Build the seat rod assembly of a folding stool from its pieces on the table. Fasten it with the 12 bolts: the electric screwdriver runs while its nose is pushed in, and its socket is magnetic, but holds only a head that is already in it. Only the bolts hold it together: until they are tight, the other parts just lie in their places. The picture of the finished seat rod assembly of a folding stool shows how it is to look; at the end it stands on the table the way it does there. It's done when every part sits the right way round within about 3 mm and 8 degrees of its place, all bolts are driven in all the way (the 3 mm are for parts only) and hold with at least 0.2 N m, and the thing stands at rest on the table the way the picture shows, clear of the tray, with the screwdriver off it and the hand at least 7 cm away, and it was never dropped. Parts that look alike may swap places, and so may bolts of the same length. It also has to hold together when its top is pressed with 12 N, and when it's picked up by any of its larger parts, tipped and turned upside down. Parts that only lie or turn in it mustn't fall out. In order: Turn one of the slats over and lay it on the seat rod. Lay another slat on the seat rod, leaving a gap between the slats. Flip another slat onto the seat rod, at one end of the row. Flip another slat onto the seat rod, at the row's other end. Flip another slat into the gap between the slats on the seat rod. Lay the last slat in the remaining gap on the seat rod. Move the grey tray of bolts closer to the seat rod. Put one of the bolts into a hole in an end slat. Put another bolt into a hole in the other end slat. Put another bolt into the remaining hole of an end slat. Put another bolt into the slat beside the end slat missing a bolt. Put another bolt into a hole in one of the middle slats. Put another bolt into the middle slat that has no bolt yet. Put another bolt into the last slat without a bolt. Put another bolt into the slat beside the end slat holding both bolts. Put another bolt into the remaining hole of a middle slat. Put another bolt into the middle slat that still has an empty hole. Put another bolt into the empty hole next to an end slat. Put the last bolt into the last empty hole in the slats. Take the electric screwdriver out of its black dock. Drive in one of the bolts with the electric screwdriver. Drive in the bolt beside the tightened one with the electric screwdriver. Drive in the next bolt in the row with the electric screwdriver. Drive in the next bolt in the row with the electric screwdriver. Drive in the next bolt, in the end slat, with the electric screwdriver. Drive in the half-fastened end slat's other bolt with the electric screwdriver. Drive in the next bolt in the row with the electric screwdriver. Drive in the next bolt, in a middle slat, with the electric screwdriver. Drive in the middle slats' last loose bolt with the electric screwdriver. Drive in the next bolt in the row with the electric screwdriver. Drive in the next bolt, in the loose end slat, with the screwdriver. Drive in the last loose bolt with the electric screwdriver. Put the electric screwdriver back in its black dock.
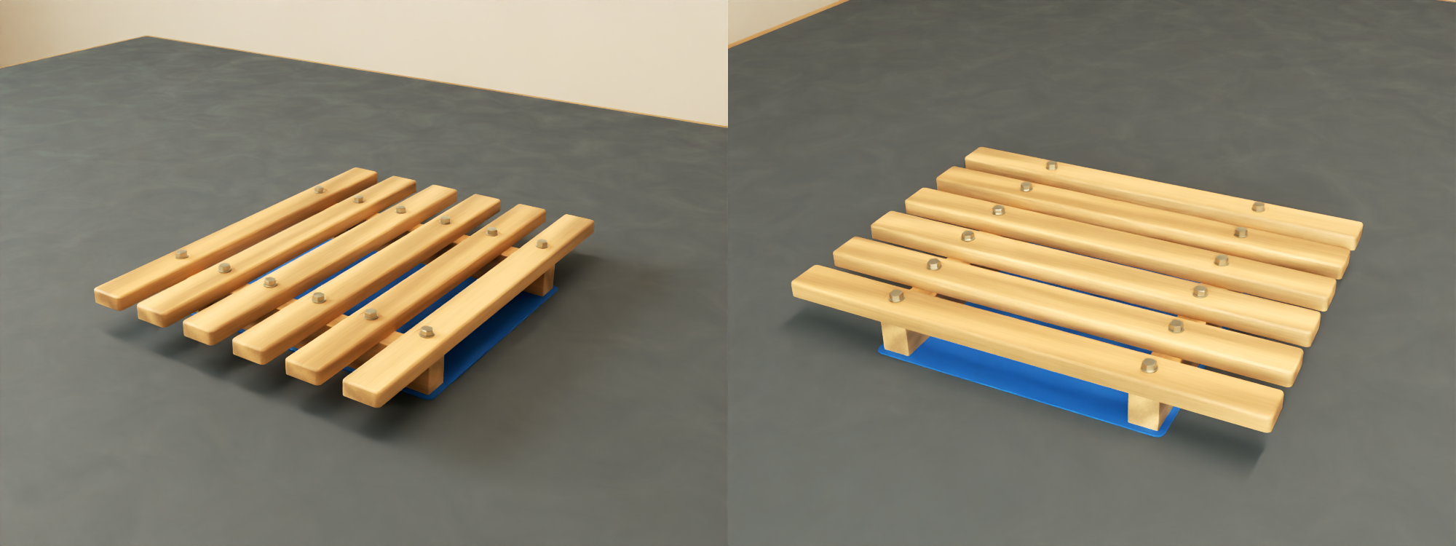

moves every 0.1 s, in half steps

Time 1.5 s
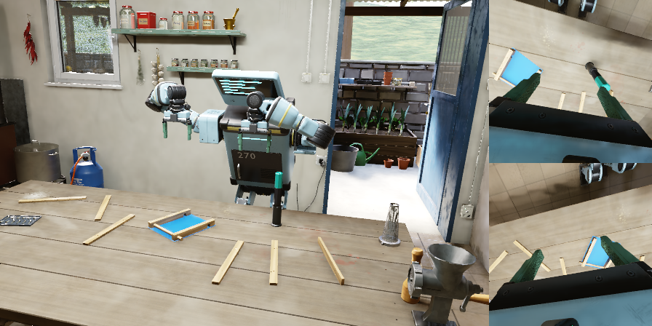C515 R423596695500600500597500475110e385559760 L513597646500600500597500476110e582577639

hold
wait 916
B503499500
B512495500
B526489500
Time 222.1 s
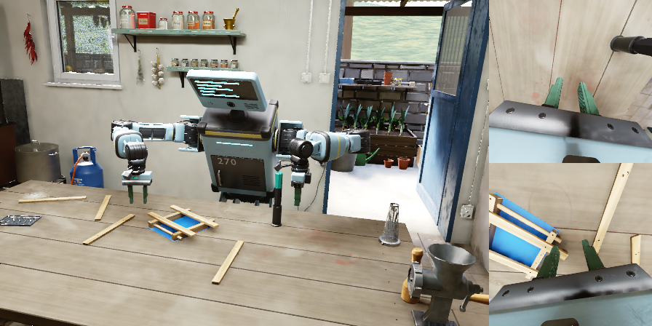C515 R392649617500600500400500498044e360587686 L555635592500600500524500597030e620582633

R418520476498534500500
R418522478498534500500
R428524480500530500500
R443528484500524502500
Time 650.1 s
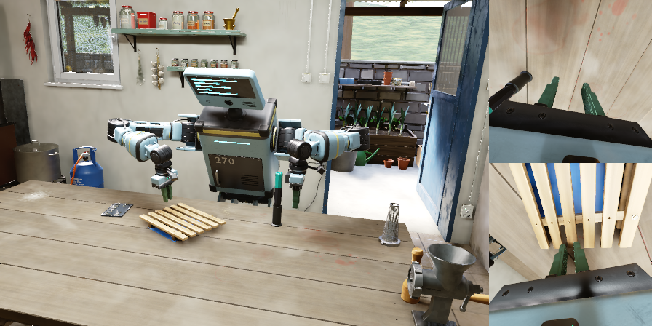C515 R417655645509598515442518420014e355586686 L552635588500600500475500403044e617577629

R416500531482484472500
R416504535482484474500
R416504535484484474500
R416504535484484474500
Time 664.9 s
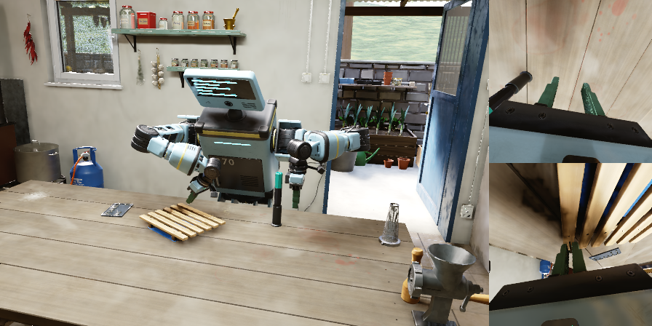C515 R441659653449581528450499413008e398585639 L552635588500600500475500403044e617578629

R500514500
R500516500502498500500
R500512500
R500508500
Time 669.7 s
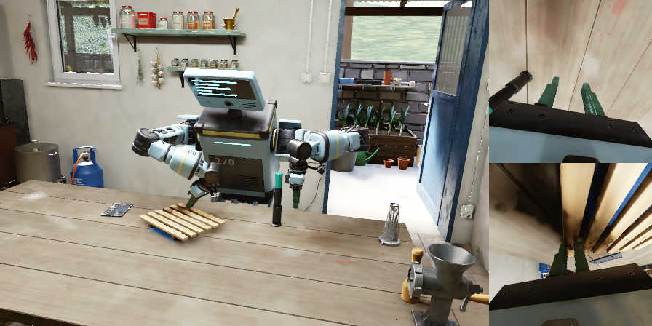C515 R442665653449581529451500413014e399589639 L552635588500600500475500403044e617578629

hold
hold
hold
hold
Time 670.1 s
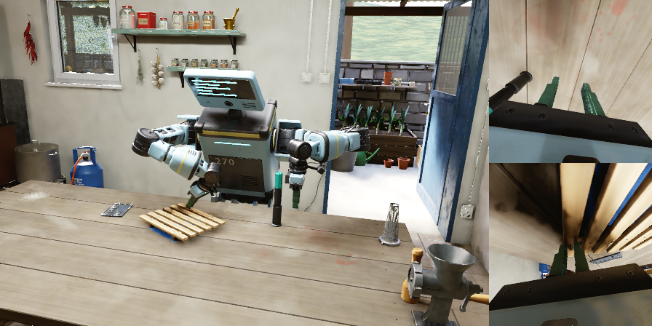C515 R442665653449581529451500413014e399589639 L552635588500600500475500403044e617578629

hold
hold
R500498500
R500494500
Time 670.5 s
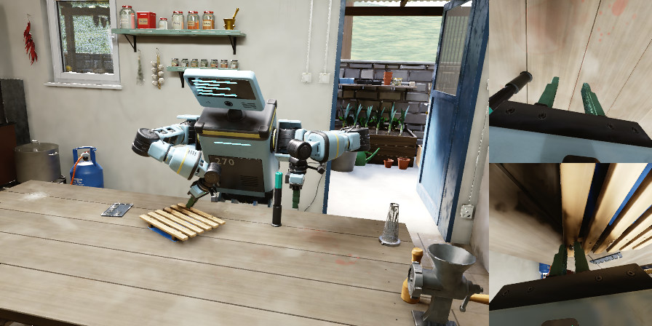C515 R442664653449581529451500413014e399589639 L552635588500600500475500403044e617578629

R500488500
R498484500
R492482501499500496500
R484480504497498490500
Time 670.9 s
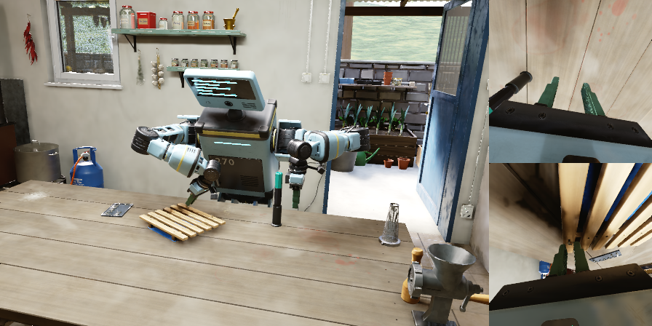C515 R441661653450582528451500413014e397587640 L552635588500600500475500403044e617578629

R473482506496496486500
R461484510495494482500
R449488514494494475500
R440490515491492469500e391486595
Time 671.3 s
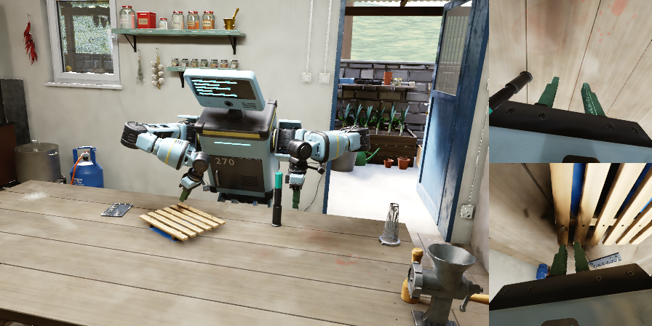C515 R433658655462589523455503411014e381583650 L552635588500600500475500403044e617578629

R434492516491492469500
R432494516491492469500
R432496516491492467500
R432498516491492467500
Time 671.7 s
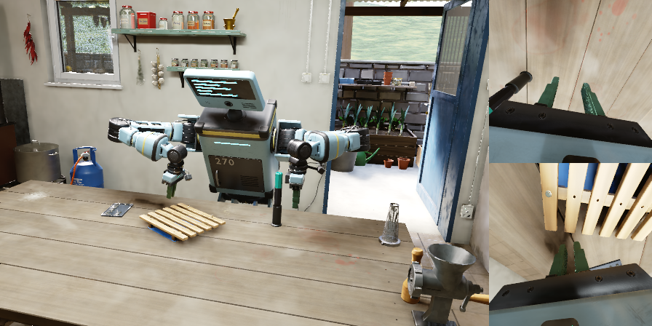C515 R417656659484598514462507408014e358584681 L552635588500600500475500403044e617578629

R432500516491490467500
R432500516489490467500
R432502518489492469500
R432504518491492469500
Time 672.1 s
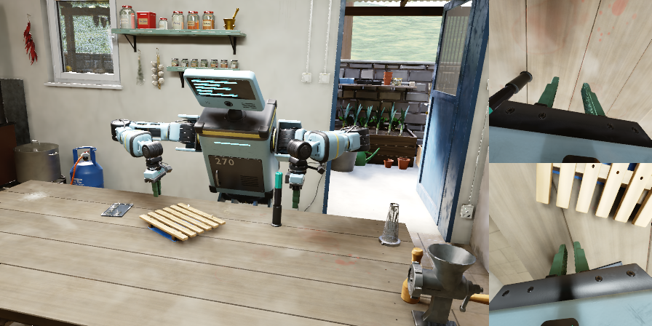C515 R402656662508599506470509405014e350592719 L552635588500600500475500403044e617578629

R434502518491490467500
R432500518491490467500
R430502519491490467500e524526577
R430504519491490467500
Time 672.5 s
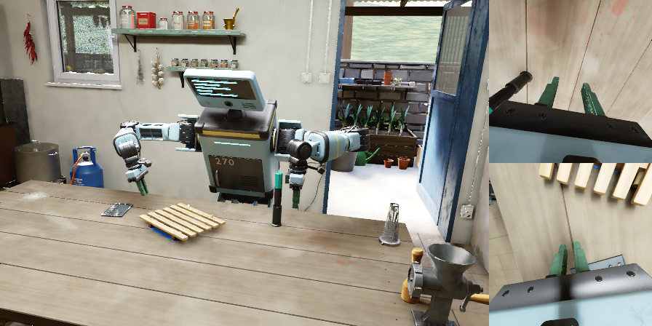C515 R387657667533594501479509403014e355598741 L552635588500600500475500403044e617578629

R432506518491490467500
R432508518491492469500
R432508518491492469500
R434510518491490467500e497504490
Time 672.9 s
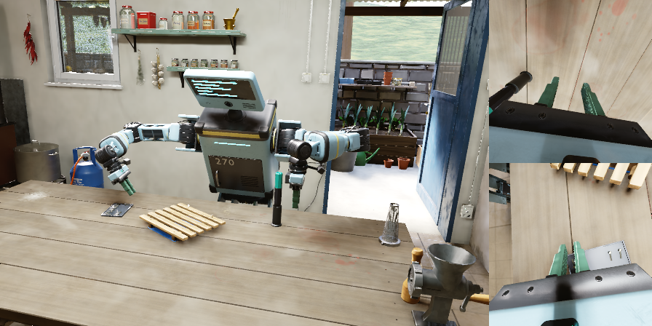C515 R372658671556583498488506401014e357599746 L552635588500600500475500403044e617579629

R438512517491490469500
R444514516492492473500
R453516513493494479500
R463520510496496484500
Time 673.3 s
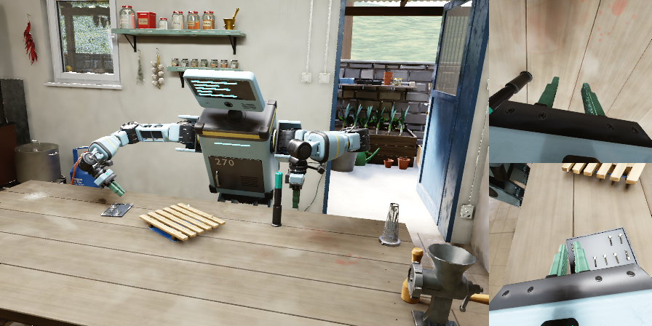C515 R359661674573568497494501400014e355599740 L552635588500600500475500403044e617579629

R477520507499496490500e489488467
R486518504499498494500
R494514501
R498512500
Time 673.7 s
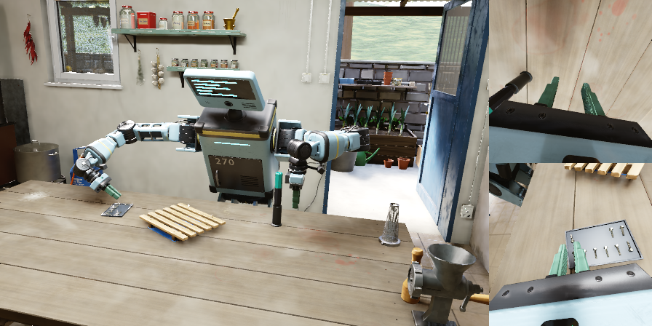C515 R356665676577564497496500400014e353597735 L552636588500600500475500403044e617578629

R500506500
hold
hold
hold
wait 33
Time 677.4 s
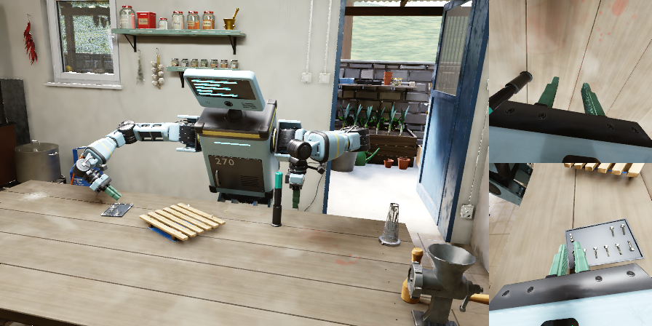C515 R356666676576564497496500400014e353597735 L552635588500600500475500403044e617578629

R500500500500498500503
R508504499500492500500
R518510497500484500495
R526516496500478500500
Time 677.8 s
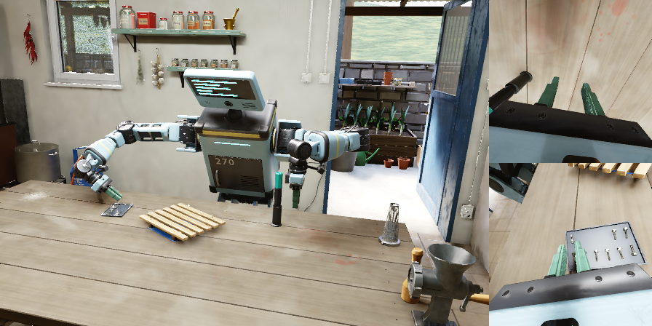C515 R358667675577564502502500400015e352597733 L552635588500600500475500403044e617578629

R532520495500472500500
R528520498500476500500
R520518499500486500500
R510512499500494500500
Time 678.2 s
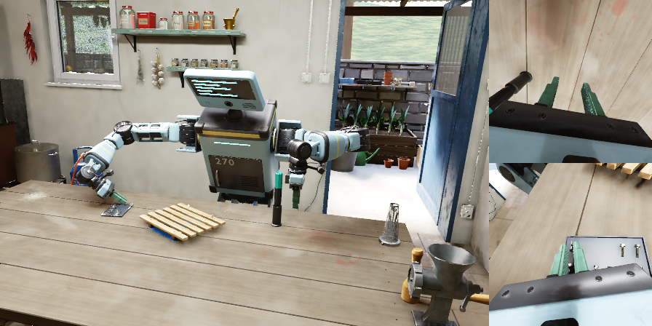C515 R363671675575564515519500402012e351597727 L552635588500600500475500403044e617578629

R504506497
R501504494
R501502492
R501502494
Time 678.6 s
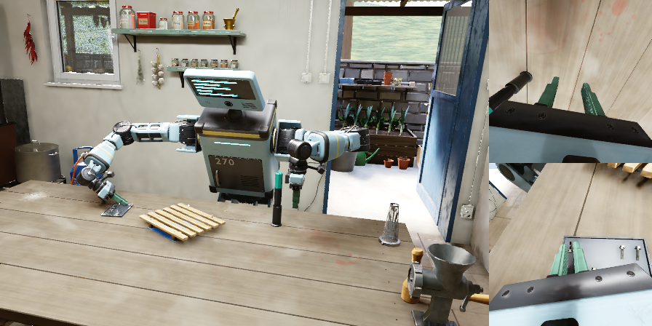C515 R364672673575564515520500402012e351597725 L552635588500600500475500403044e617578629

hold
R500504498
R500504500500500500488
R500502500
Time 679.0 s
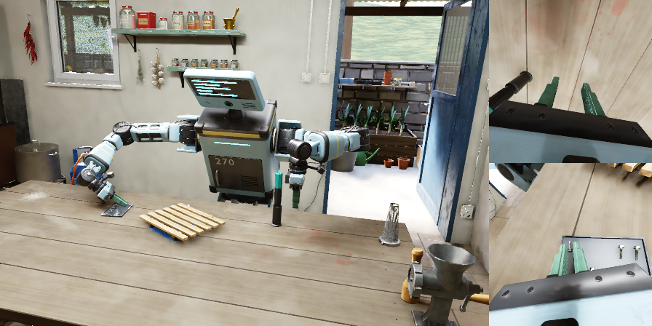C515 R364673673575564515519500402011e351597724 L552635588500600500475500403044e617578629

R500502500
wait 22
R500500500
R500498500
R500492500
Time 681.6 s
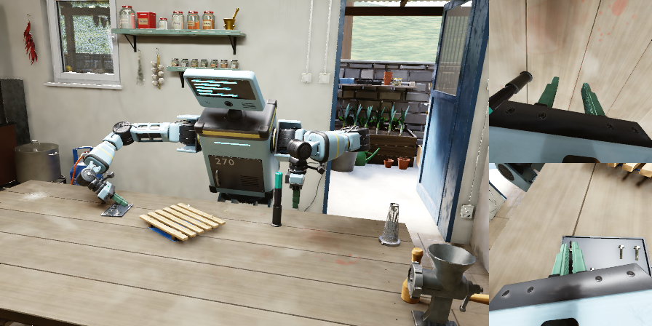C515 R364673673575564515519500402008e351597724 L552635588500600500475500403044e617578629

R500482498
R500476498
R504470497501500504500
R509468493499500508500
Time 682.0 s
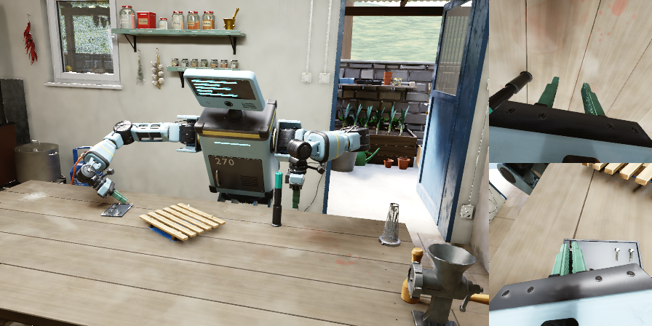C515 R364668673574565515519501402008e351596727 L552635588500600500475500403044e617578629

R516470485498500512500
R525474478497500519500
R534478471498500525500
R539482466496500529500
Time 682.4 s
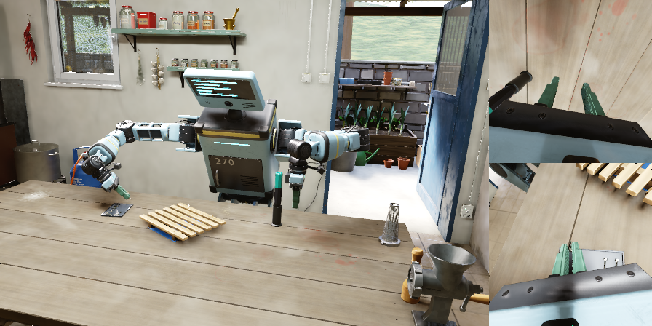C515 R370662668564575514519502402008e352596731 L552635588500600500475500403044e617578629

R540484460495500533500
R540486458495502533500
R542488457495502535500
R542490459495500535500
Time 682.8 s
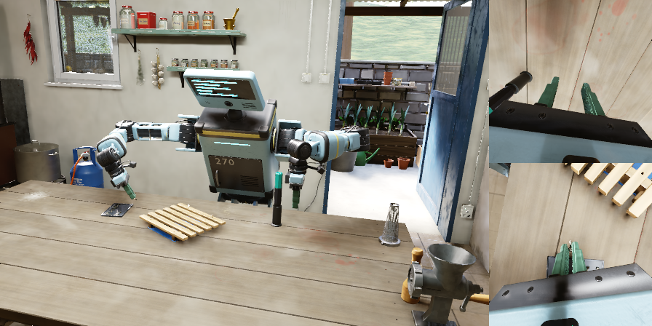C515 R379659659542590511518503402008e351595728 L552635588500600500475500403044e617578629

R542492459495500535500
R544492459497500535500
R544494457497500535500
R544494457495500535500
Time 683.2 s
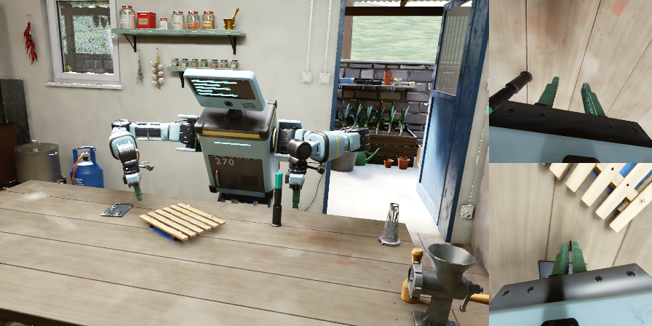C515 R388657649516598508517505402008e350591715 L552635588500600500475500403044e617578629

R544492457495502533500
R544492457495502533500
R544494459495500535500
R542496459495500537500
